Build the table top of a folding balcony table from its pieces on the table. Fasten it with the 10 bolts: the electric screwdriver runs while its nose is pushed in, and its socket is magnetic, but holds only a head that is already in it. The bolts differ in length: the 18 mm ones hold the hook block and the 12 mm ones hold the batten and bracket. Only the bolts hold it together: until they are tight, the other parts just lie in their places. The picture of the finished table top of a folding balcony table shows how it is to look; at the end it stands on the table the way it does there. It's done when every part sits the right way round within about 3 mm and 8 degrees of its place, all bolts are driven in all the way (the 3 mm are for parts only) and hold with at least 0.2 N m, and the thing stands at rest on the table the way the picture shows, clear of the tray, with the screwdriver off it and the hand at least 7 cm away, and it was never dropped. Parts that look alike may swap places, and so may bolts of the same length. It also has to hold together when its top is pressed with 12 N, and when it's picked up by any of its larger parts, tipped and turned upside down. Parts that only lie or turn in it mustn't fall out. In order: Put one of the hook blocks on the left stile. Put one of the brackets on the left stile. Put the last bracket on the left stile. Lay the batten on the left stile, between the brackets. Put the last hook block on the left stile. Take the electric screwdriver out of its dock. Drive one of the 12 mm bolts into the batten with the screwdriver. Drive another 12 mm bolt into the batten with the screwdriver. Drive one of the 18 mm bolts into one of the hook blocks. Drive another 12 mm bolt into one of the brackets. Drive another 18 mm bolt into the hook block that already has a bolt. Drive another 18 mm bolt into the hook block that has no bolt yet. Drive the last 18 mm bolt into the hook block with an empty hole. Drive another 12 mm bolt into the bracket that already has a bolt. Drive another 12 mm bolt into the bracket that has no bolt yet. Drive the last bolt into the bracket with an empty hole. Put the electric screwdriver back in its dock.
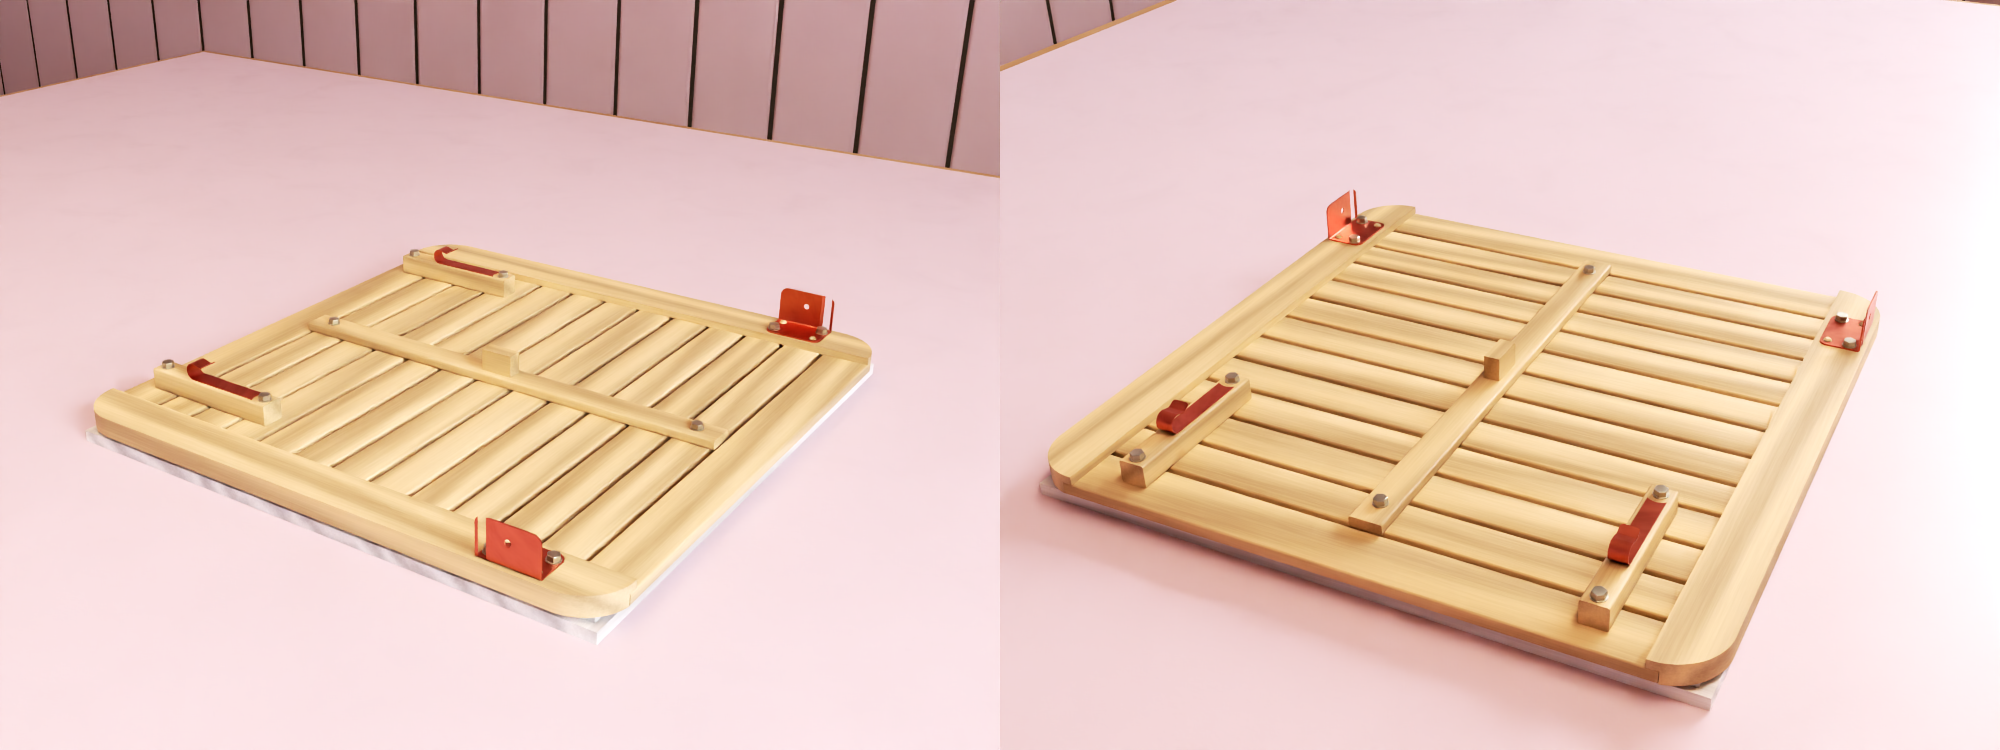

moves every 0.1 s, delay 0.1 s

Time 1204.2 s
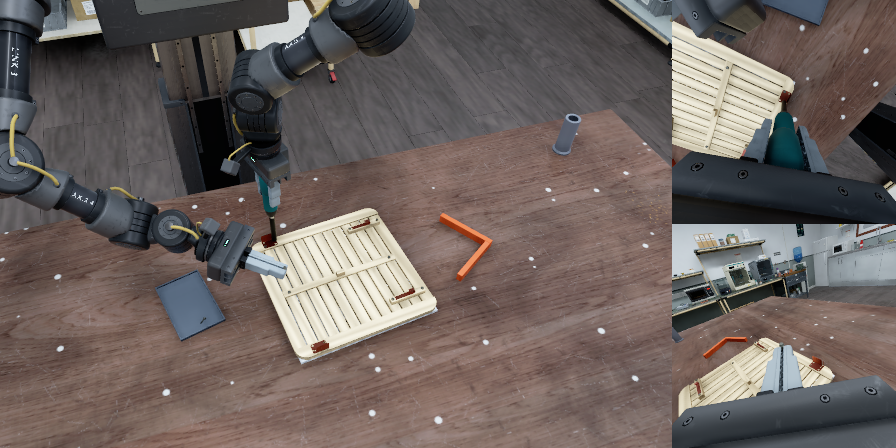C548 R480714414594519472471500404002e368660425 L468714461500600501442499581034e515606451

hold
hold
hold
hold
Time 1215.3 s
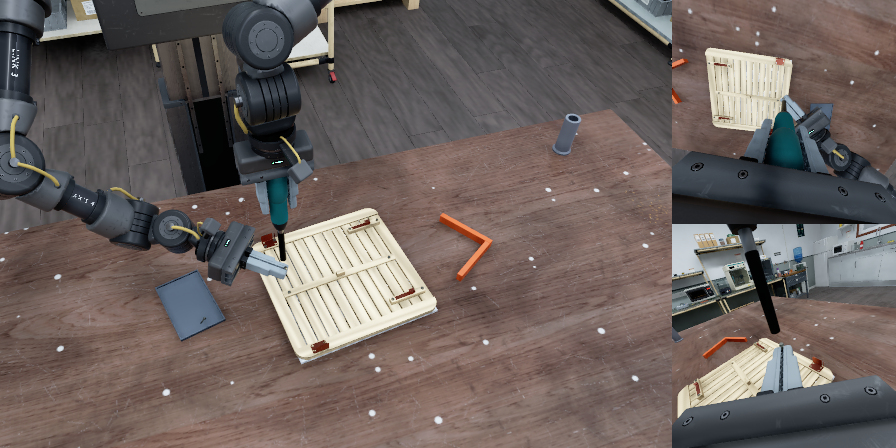C548 R480714414594519472471500404002e368660425 L479671414500600500405500469034e518578455

hold
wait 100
L500500500
L501503498
L501506497
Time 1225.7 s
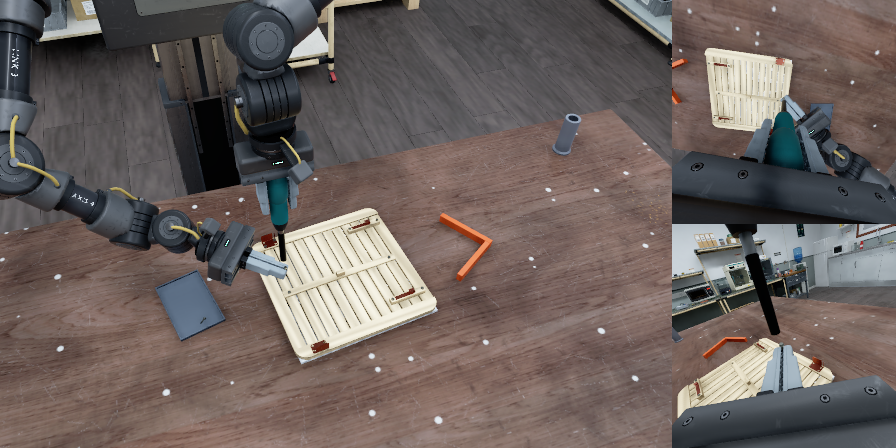C548 R479714414594519472471500404002e368660425 L479672414500600500405500469034e518578455

L501507498
L501506500
L501505501
L500505501
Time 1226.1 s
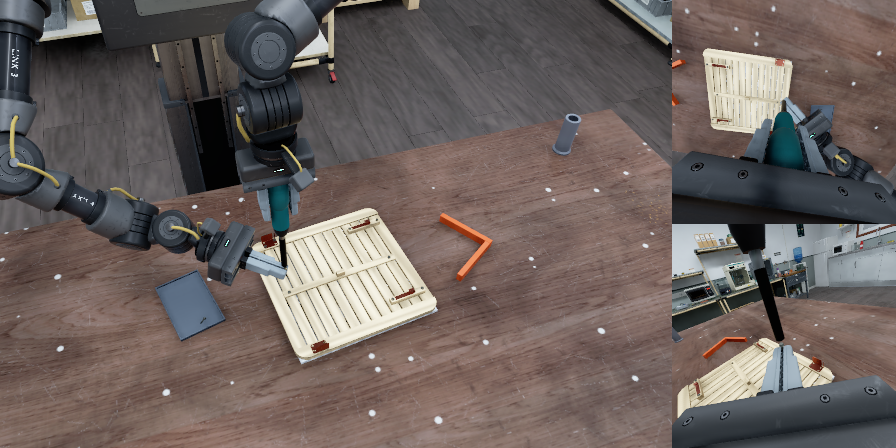C548 R479714413594519472471500404002e368660425 L479675413500600500405500469034e518581455

L500504500
R500499500 L500502500500503500500
L500501500500509500500
L500500500500518500500
